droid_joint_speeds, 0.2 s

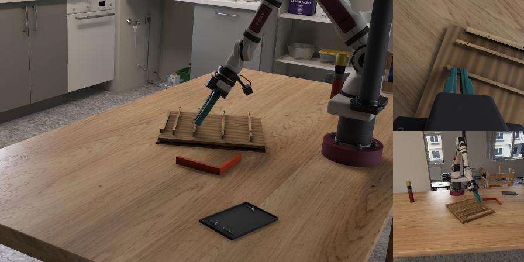R joints -16 35 120 100 13 -128, 419 170 63, 38 32 -87, 63 -77 -1, 6. Camera -309 1556 567, 44 -84 -32, -87 -49 6

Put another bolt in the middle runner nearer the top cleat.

[0.00, 0.01, 0.00, 0.02, 0.00, -0.03, 0.96]
